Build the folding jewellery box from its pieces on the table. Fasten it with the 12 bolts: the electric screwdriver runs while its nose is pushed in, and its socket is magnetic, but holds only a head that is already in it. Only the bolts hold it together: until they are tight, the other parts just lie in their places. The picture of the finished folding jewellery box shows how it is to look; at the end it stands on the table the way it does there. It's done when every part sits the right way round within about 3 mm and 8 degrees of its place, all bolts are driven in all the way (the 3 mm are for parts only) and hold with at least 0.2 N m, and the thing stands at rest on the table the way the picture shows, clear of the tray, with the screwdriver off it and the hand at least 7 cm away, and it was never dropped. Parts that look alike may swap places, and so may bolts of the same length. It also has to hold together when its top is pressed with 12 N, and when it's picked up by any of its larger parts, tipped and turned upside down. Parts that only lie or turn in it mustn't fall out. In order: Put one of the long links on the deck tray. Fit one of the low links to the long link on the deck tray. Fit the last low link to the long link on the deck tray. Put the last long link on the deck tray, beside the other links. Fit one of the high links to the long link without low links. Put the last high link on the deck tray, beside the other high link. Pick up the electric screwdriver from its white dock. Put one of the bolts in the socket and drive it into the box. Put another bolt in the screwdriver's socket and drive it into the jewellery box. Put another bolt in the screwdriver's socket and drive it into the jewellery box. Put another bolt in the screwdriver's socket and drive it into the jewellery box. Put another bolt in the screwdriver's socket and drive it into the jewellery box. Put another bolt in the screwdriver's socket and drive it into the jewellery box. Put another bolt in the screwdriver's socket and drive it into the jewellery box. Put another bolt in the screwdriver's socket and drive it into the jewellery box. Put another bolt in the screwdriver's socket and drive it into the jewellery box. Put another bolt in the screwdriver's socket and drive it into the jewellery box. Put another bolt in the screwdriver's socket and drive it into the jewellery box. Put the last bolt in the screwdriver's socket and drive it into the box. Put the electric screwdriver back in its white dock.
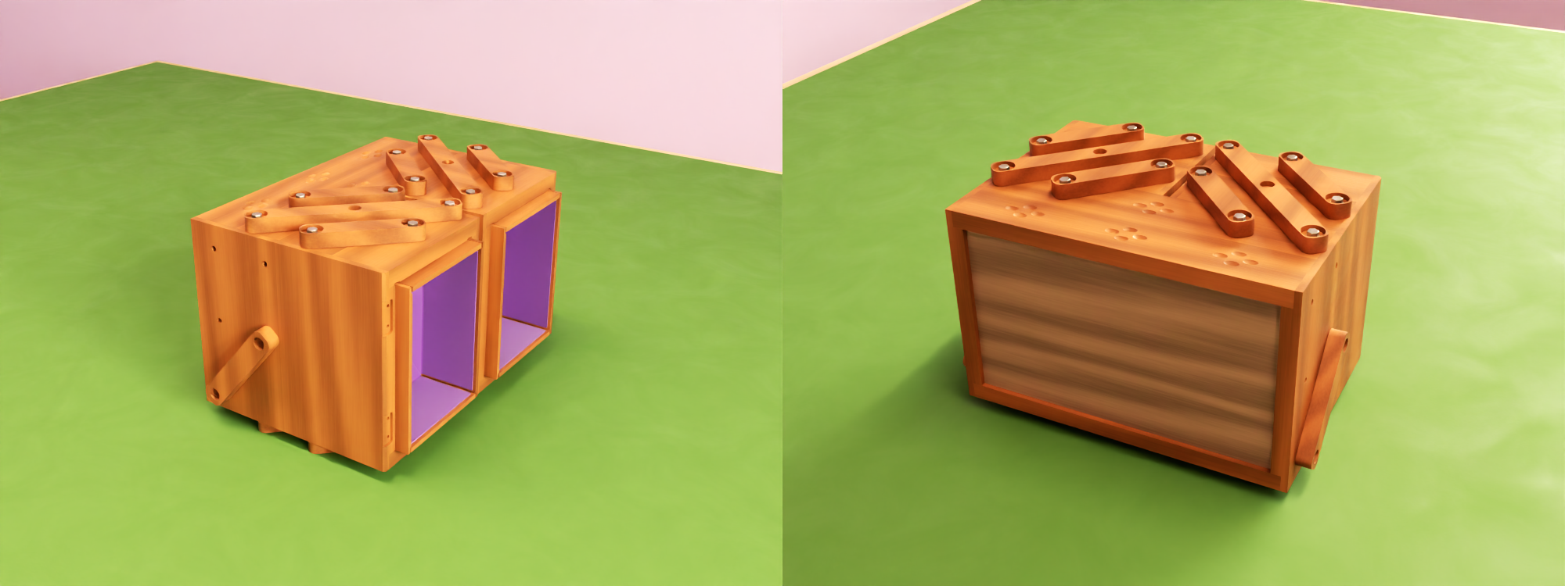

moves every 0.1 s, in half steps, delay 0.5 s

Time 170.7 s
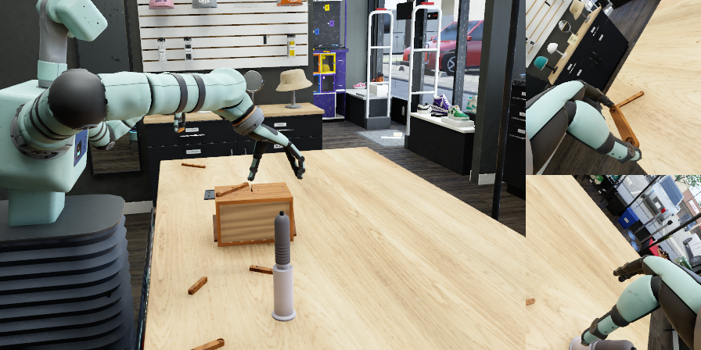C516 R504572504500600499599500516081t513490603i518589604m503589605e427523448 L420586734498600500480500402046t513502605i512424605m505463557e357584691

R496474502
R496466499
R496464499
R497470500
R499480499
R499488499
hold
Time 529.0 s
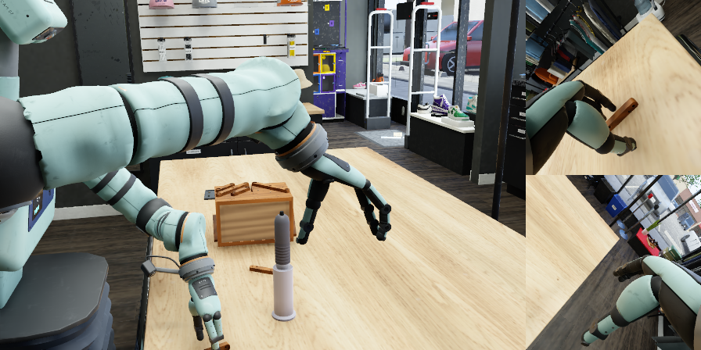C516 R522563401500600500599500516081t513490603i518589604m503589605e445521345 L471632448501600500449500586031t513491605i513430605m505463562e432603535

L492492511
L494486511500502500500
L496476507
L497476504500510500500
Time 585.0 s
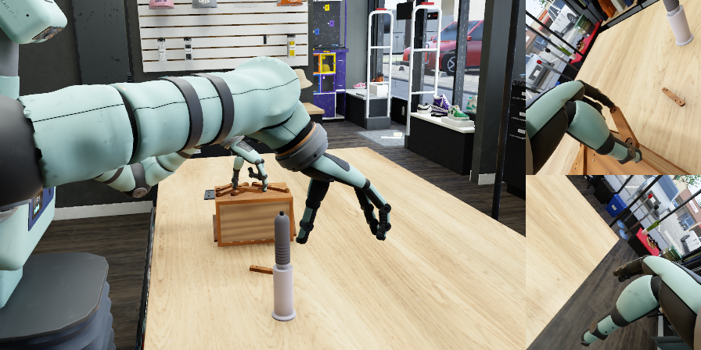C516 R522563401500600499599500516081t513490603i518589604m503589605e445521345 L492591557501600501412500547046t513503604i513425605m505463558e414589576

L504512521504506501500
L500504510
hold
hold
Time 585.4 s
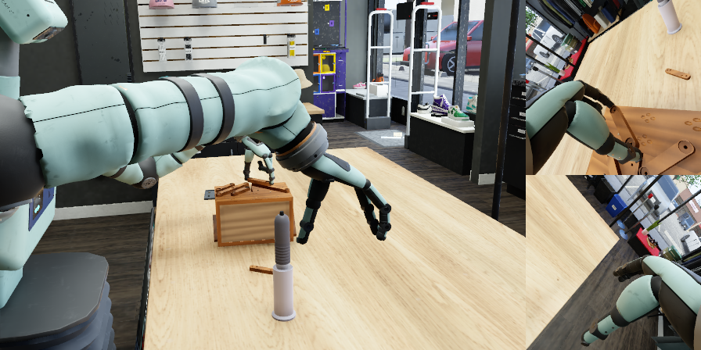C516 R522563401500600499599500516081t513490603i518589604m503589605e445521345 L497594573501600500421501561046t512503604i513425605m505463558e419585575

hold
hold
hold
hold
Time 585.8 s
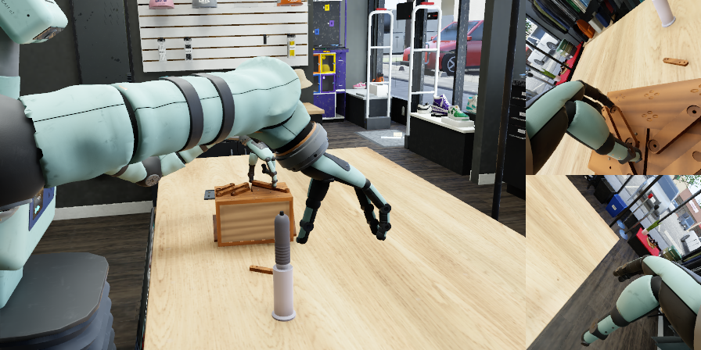C516 R522563401500600499599500516081t513490603i518589604m503589605e445521345 L498596577500600501424500564046t512503604i513425605m505463558e420584575

L498496500500502500500
hold
L498498500
hold
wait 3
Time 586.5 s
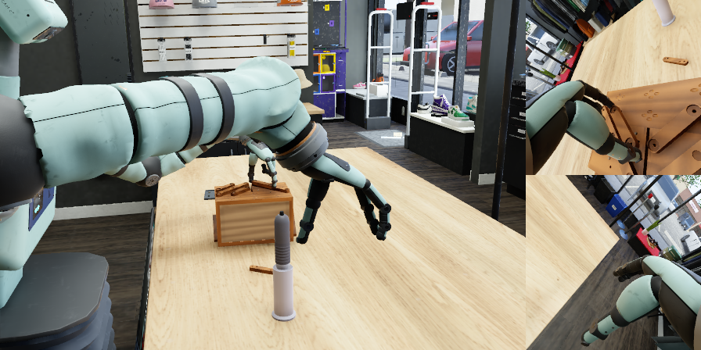C516 R522563401500600499599500516081t513490603i518589604m503589605e445521345 L498596577500600501424500565046t512503604i513425605m505463558e420584575

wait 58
Lt499496501
hold
hold
Lt500495501
Lt501495501
hold
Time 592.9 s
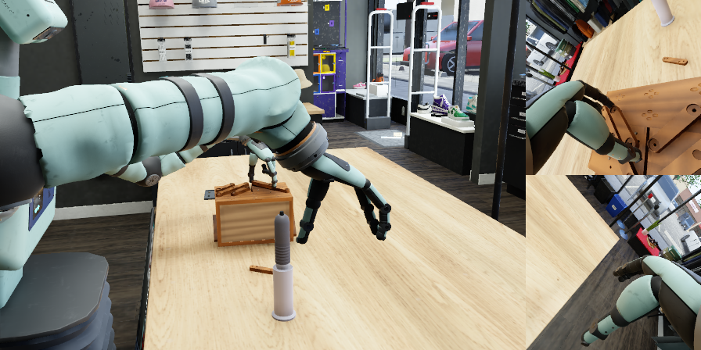C516 R522563401500600499599500516081t513490603i518589604m503589605e445521345 L498596577500600501424500565046t512503604i513425605m505463558e420584575

Lt501496501
hold
hold
hold
hold
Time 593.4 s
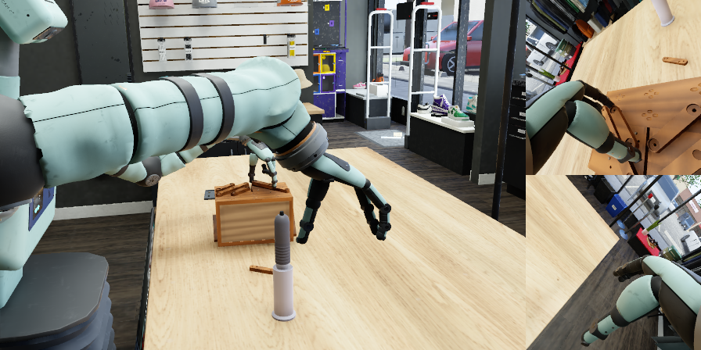C516 R522563401500600499599500516081t513490603i518589604m503589605e445521345 L498596577500600501424500565046t512503605i513424605m505463558e420584575

Lt499496500
hold
hold
Lt500496501
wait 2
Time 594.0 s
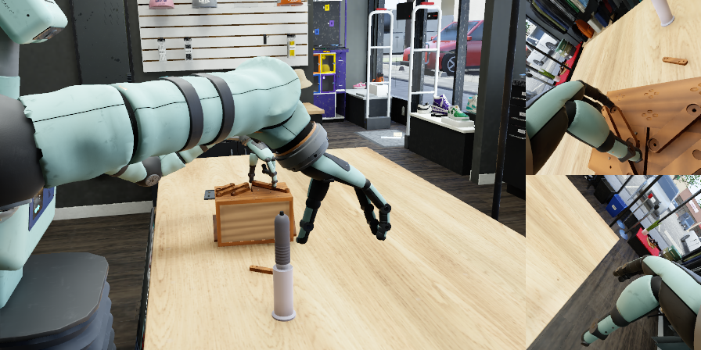C516 R522563401500600499599500516081t513490603i518589604m503589605e445521345 L498596577500600501424500565046t513503605i513424605m505463558e420584575

Lt501495501
hold
hold
hold
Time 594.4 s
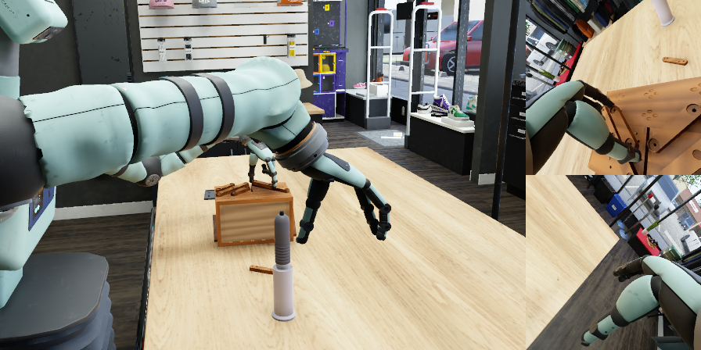C516 R522563401500600499599500516081t513490603i518589604m503589605e445521345 L498596577500600501424500565047t512503605i513425605m505463558e420584575

hold
L498498498498500500500
L501498494496500497500
L501502494495500497500
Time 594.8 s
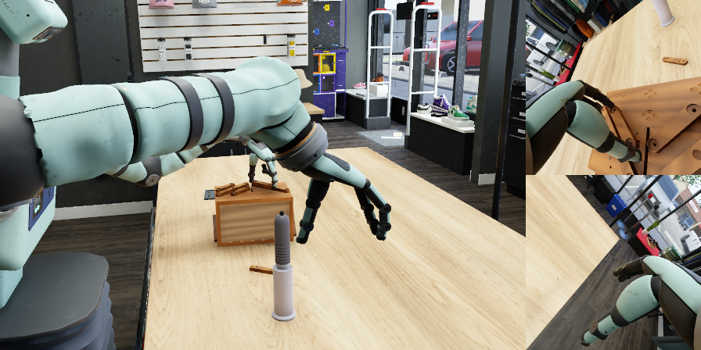C516 R522563401500600499599500516081t513490603i518589604m503589605e445521345 L498596577500600501424500565046t512503605i513425605m505463558e420584575

L501506496
L499506496
L498506498
L498504500
L498502500
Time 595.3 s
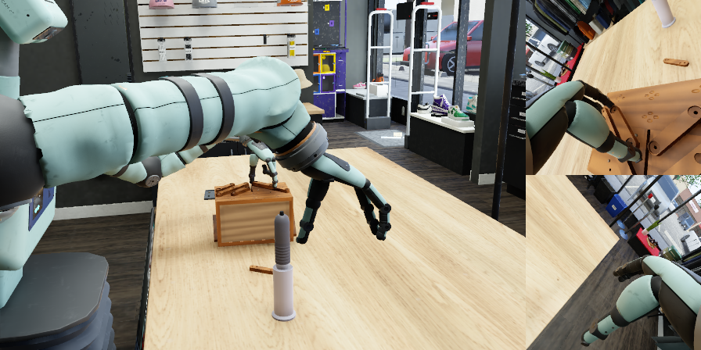C516 R522563401500600499599500516081t513490603i518589604m503589605e445521345 L499597576502600499424502565046t512503605i513424605m505463558e420585575

hold
Lt500496500
Lt500498500i500502500
Lt500501500i500499500
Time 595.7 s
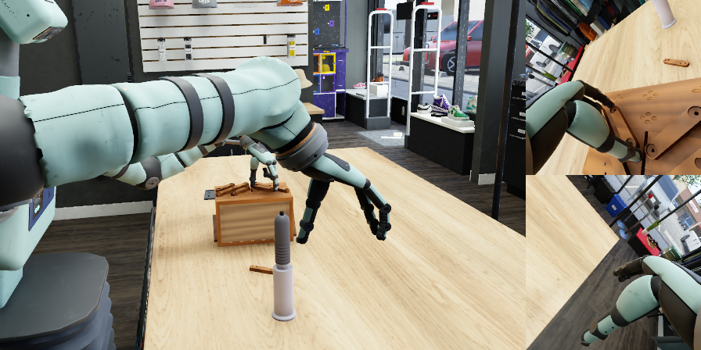C516 R522563401500600499599500516081t513490603i518589604m503589605e445521345 L499599576502600498424503565046t512503605i513425605m505463558e420586574

hold
Lt500502500i500498500
Lt500502500i500498500
Lt500503499i500496500
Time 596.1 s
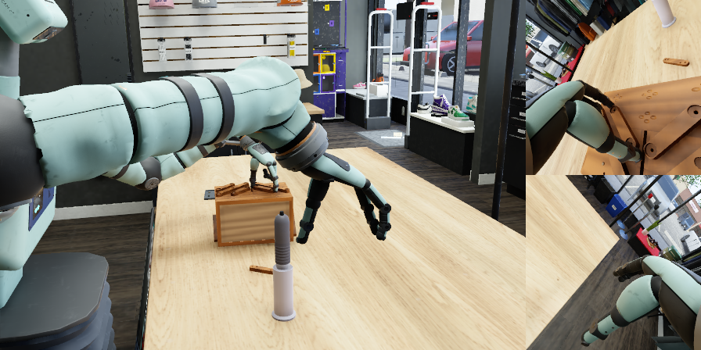C516 R522563401500600499599500516081t513490603i518589604m503589605e445521345 L499599576502600498424503565047t513503605i513424605m505463558e420586574

Lt500504499i500492500m500500502
Lt500502500m500500503
Lm500500504
Lt500498501
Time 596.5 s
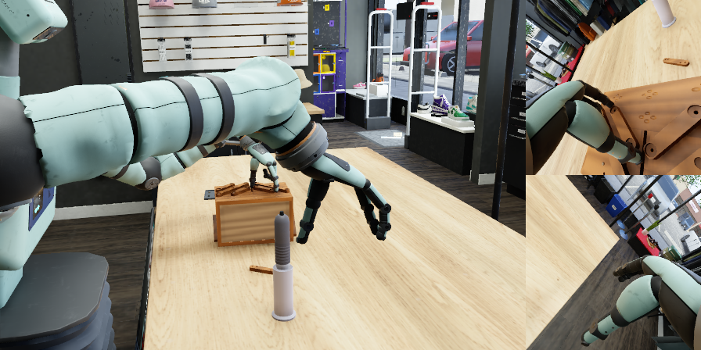C516 R522563401500600499599500516081t513490603i518589604m503589605e445521345 L499599576502600498424503565050t512506605i513422605m505463558e420586574

hold
hold
hold
hold
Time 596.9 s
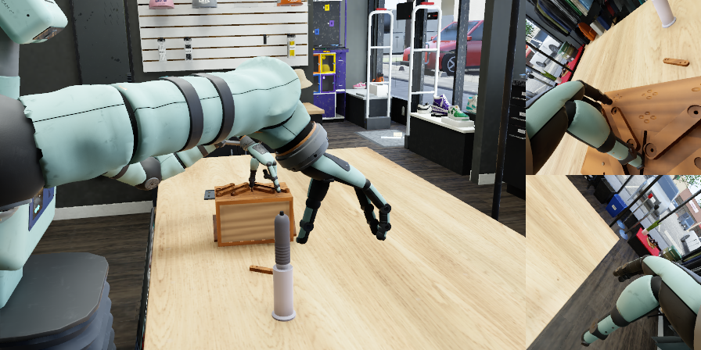C516 R522563401500600499599500516081t513490603i518589604m503589605e445521345 L499599576502600498424503565057t512509604i512414605m505464560e420586574

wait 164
L496484499
L496468499498498500500e510490502
L490448498498490500500
L482432498500480500500
L476422499500472500500
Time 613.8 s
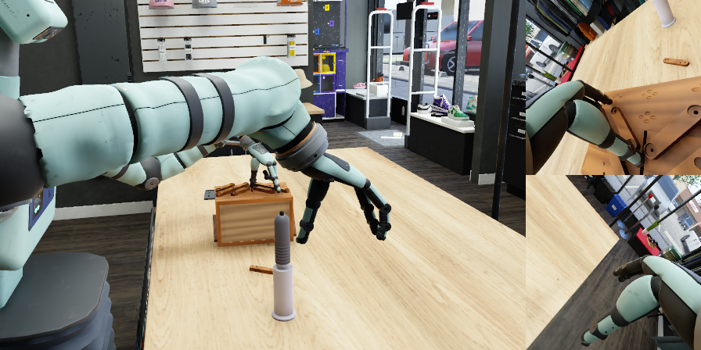C516 R522563401500600499599500516081t513490603i518589604m503589605e445521345 L499599576502600498424503565055t512507604i512414605m505463562e420586574

L470418498500468500500e480472528
L464420497500464500500
L462420498498464500500
L453424498498464500500
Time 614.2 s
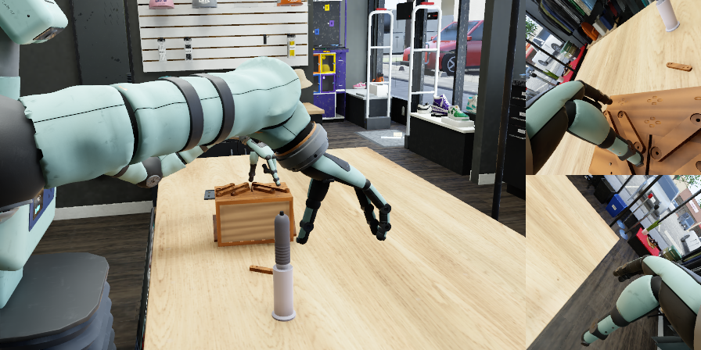C516 R522563401500600499599500516081t513490603i518589604m503589605e445521345 L498591576502600498420503560055t512507604i512414605m505463562e419583577

L444430496500464500500e456454534
L433442498500464500500
L426454501498464502500
L429482499498470502500e434478521
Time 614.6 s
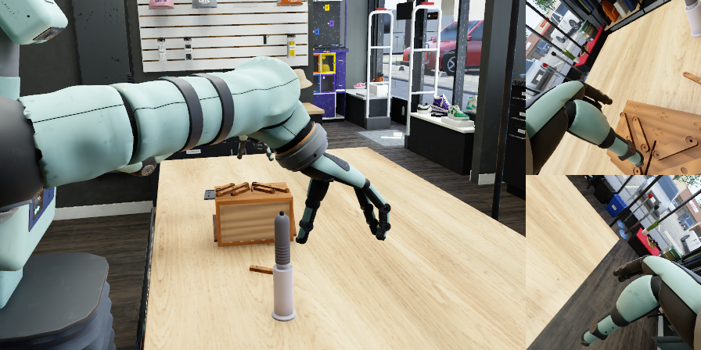C516 R522563401500600499599500516081t513490603i518589604m503589605e445521345 L491574576503600499408503538055t512507604i512414605m505463562e412575585

L437510497500474502500
L453520498500482502500
L469520500498490502500
L484512499498494502500
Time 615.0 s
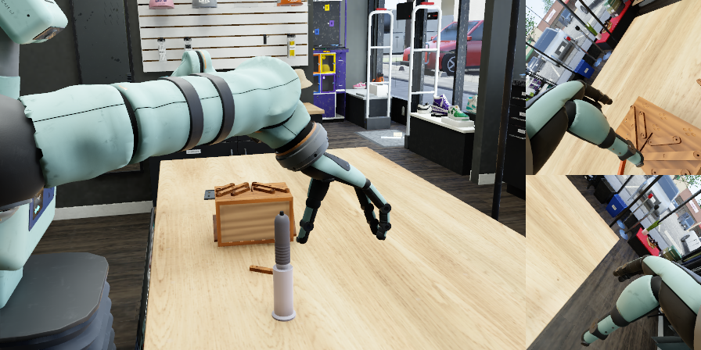C516 R522563401500600499599500516081t513490603i518589604m503589605e445521345 L479560576503600500401503511055t512507604i512414605m505463562e399565593

hold
L496498499
hold
L498498500
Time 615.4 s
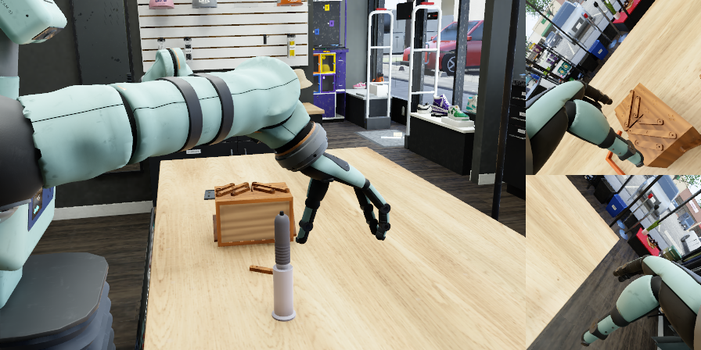C516 R522563401500600499599500516081t513490603i518589604m503589605e445521345 L467562575503600500400503493055t512507604i512414605m505463562e388566594

hold
hold
B500502500
B500508500
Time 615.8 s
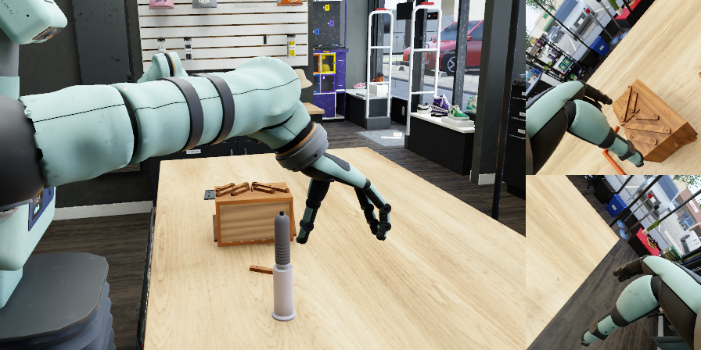C516 R522563401500600499599500516081t513490603i518589604m503589605e445521345 L466564575503600499400503491055t512507604i512414605m505463562e387566594

B500517500
B500526500
B500535500
B500544500
B500551499
B501557499
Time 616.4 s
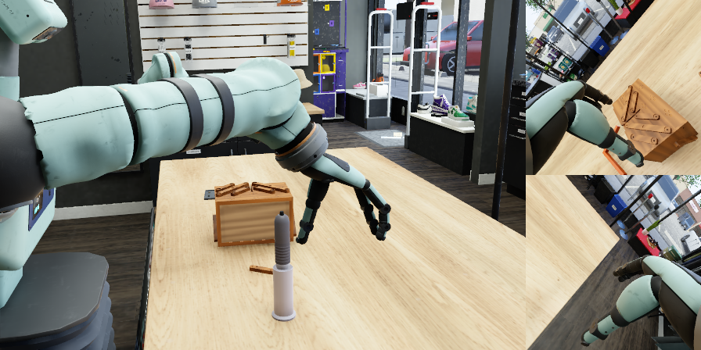C516 R522563402500600500599500516081t513490603i518589604m503589605e444521349 L465563576503600500400503491055t512507604i512414605m505463562e387566598

B501561500
B500564500
B500567500
B500568500
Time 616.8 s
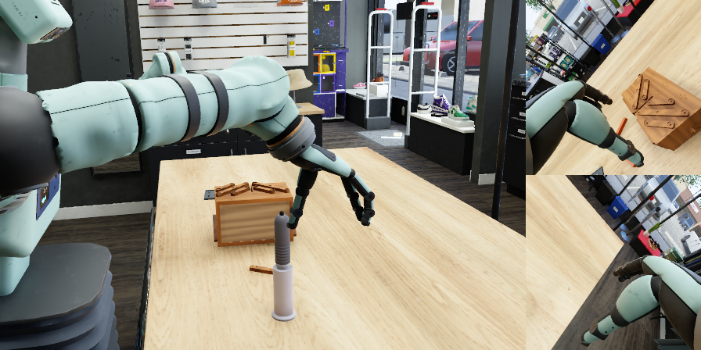C516 R518563420500600500599500516081t513490603i518589604m503589605e441521367 L462563594503600499400503491055t512507604i512414605m505463562e383567616

B500567500
B500565500
B500561500
B501556500
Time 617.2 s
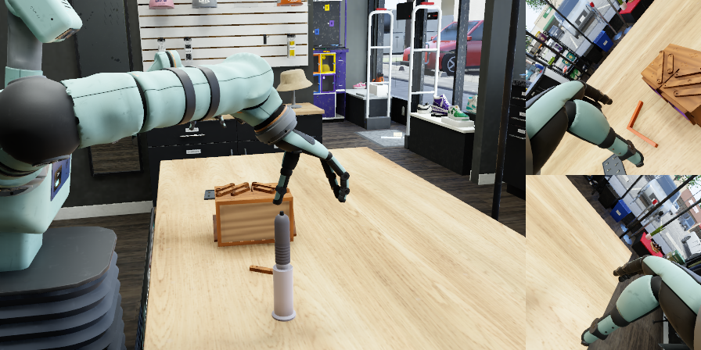C516 R514563447500600500599500516081t513490603i518589604m503589605e436521395 L458564621503600499400503492055t512507604i512414605m505463562e379566644

B501550500
B500543500
B500534500
L497494493502500498500 B500525500
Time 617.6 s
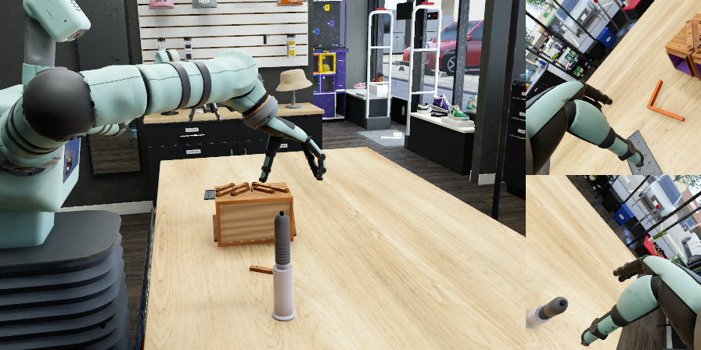C516 R509563476500600499599500516081t513490603i518589604m503589605e432521423 L453564651503600499400503492055t512507604i512414605m505463562e374566672

B500516500
B500507499
hold
hold
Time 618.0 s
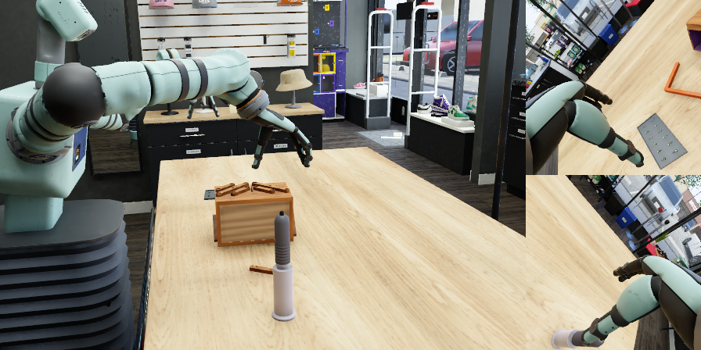C516 R506563497500600499599500516081t513490603i518589604m503589605e429521442 L450564672503600499400503492055t512507604i512414605m505463562e371566691

hold
hold
hold
hold
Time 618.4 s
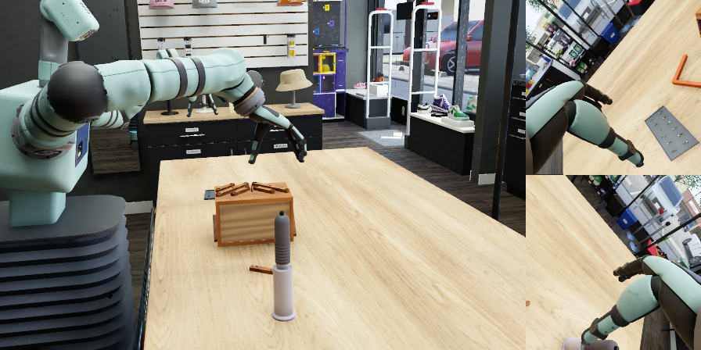C516 R505563502500600499599500516081t513490603i518589604m503589605e428521446 L449564677503600500400503492055t512507604i512414605m505463562e371566696

hold
hold
hold
hold
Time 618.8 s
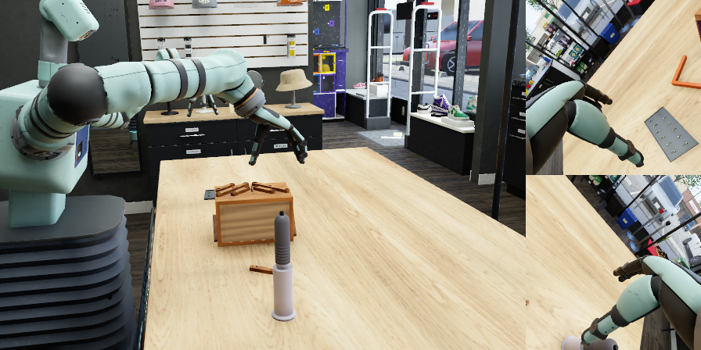C516 R505563502500600499599500516081t513490603i518589604m503589605e428521446 L449564676503600500400503492055t512507604i512414605m505463562e371567695

hold
hold
hold
hold
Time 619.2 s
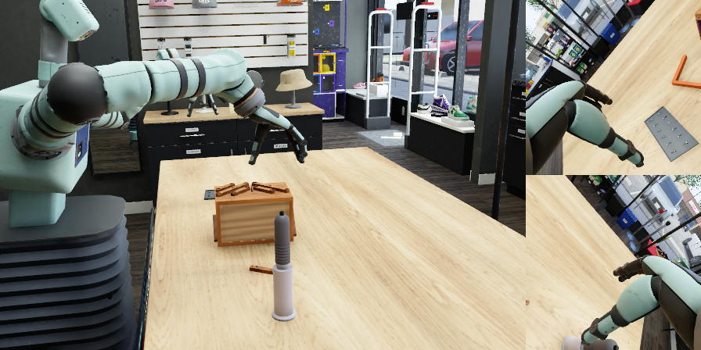C516 R505563502500600499599500516081t513490603i518589604m503589605e428521446 L449564676503600500400503492055t512507604i512414605m505463562e371567695

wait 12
Ri499500500m500489500
Ri497500500m500467492
Ri496500500m501452473
Ri496500500m502461461
Rm502480466
hold
hold
hold
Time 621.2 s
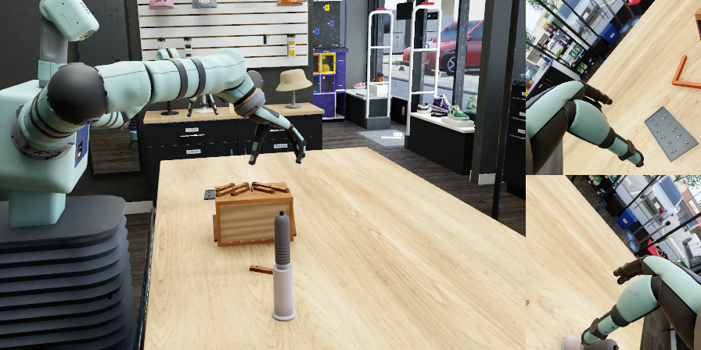C516 R505563502500600499599500516075t513490603i516589604m503567602e428521446 L449564676503600500400503492055t512507604i512414605m505463562e371567695

hold
hold
hold
R498500502504502501500
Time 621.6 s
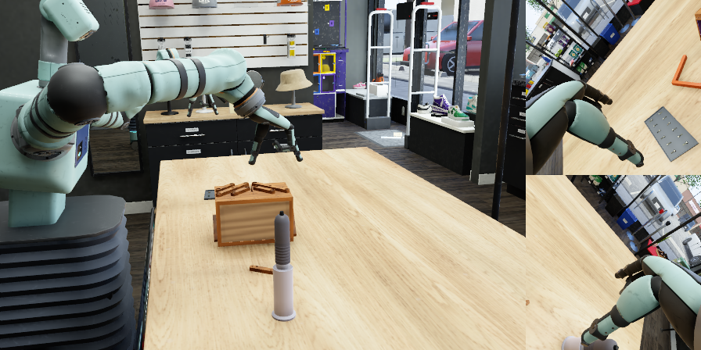C516 R505563502500600499599500516060t513489603i513588604m505537564e428521446 L449564676503600500400503492055t512507604i512414605m505463562e371567695

R496504507509508504500
R495508513515514507500
R494514519522520513500e509500506
R493518525529528516500
R492520531537534520500e513502509
R493524535540542524500
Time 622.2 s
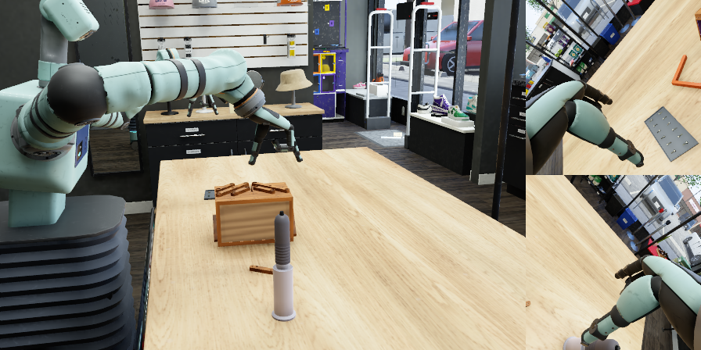C516 R505563503499600503599501513060t513490603i513588604m505537563e428521446 L449564676503600500400503492055t512507604i512414605m505463562e371567695

R492526537543550529500e518502512
R494526540548556534500e518498514
R494526540551564541500
R496530540550572547500e522506515
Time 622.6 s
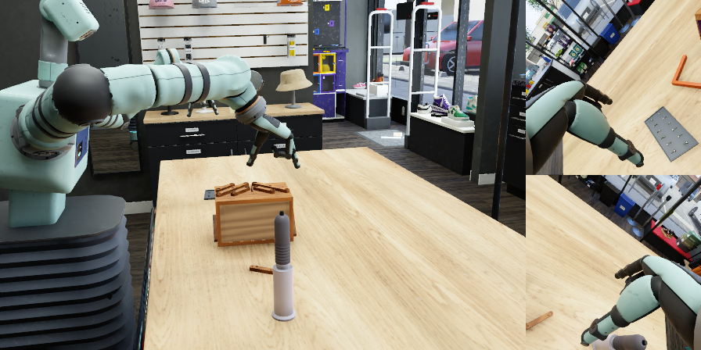C516 R503568509490596526599512494060t513490603i513588604m505537563e430521447 L449564676503600500400503492055t512507604i512414605m505463562e371567695

R499530536549578551500e521498519
R502532531548584555500e519500518
R503536525545592560500e521506517
R506536520542596564500e521504519
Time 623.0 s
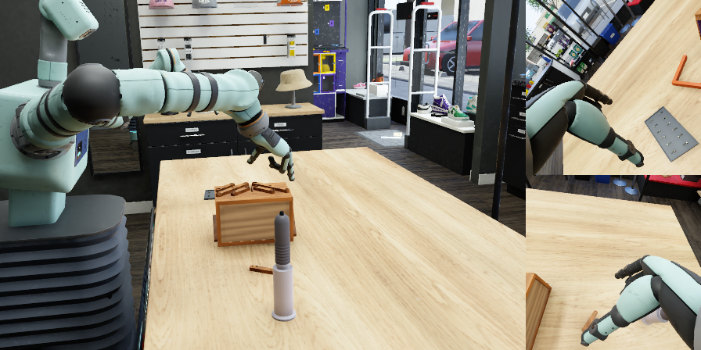C516 R502573520485576563582545464060t513490603i513588604m505537563e433522450 L449564676503600500400503492055t512507604i512414605m505463562e371567695

R503540513539600567500e520500520
R501548506537602571500e523508519
R502542502534604572500e520500520
R496548497532606574500
